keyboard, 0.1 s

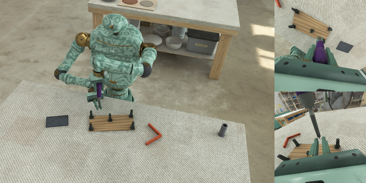R -164 1309 1360, 37 23 -90, -92 0 -38, 13. L -158 1142 1349, 0 100 -1, -95 0 -32, 35. Base. Camera 1441, 5 65 76, 100 -7 0

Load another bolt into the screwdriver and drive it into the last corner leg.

R> z3 L> x10
